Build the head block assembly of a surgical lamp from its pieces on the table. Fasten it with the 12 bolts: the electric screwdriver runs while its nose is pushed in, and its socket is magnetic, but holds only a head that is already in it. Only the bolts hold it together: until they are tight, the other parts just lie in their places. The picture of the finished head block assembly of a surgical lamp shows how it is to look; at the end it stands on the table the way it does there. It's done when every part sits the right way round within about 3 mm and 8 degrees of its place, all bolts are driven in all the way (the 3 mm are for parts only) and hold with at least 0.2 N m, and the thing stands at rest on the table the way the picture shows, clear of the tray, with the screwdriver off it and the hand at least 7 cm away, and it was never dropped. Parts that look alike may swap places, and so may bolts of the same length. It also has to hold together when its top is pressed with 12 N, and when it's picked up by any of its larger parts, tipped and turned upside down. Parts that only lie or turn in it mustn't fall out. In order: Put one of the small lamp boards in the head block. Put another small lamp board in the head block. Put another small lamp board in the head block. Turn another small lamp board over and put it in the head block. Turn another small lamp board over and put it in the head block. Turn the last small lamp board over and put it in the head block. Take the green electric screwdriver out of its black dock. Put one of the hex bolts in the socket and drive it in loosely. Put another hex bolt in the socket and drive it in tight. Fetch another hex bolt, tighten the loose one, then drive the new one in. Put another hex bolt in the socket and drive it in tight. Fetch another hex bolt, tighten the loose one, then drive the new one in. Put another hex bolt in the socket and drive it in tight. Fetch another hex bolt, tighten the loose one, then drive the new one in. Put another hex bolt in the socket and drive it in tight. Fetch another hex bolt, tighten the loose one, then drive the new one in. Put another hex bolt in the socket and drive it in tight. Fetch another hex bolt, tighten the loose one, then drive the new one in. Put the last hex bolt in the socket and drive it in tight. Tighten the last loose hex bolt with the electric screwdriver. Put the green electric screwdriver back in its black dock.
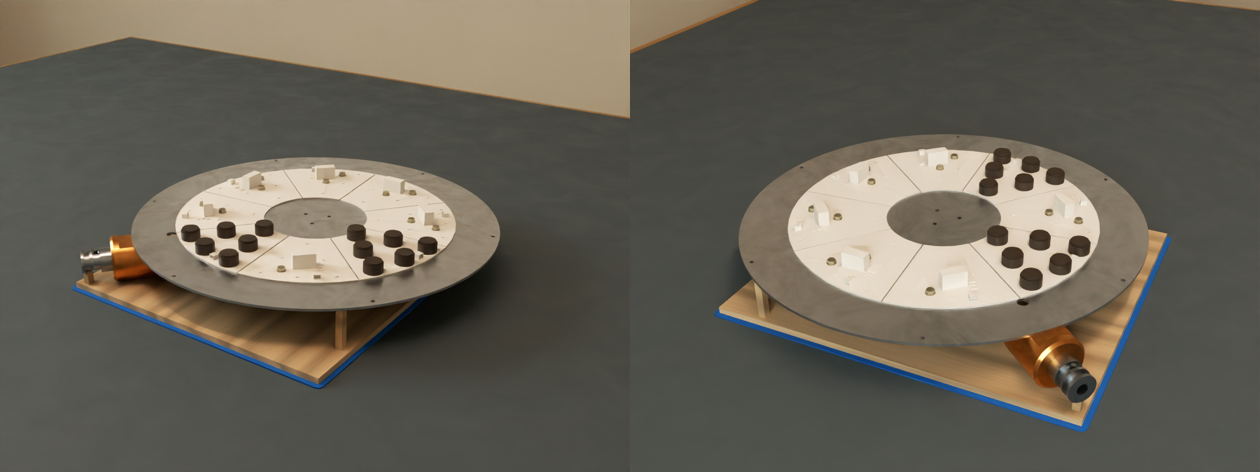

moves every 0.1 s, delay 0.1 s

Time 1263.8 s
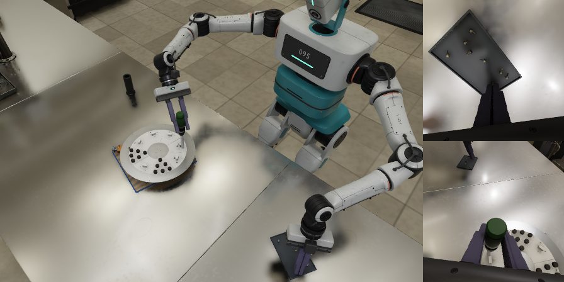C549 R475708446526571434407499463030e488661559 L573749330494594466598499481002e644669383

hold
hold
hold
hold
hold
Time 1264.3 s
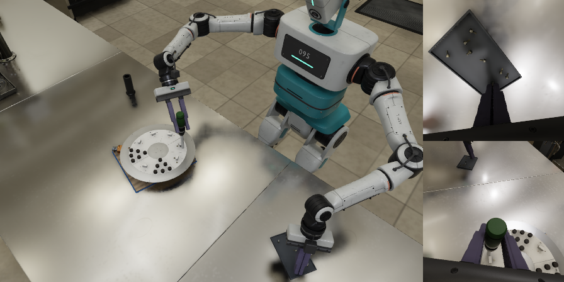C549 R475708446526571434407499463030e488661559 L573749330494594466598499481002e644669383

hold
hold
hold
hold
hold
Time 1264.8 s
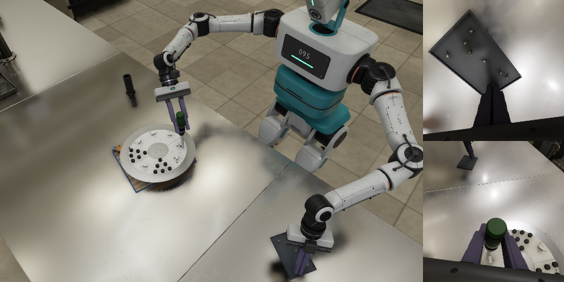C549 R475708446526571434407499463030e488661559 L573749330494594466598499481002e644669383

hold
hold
hold
hold
hold
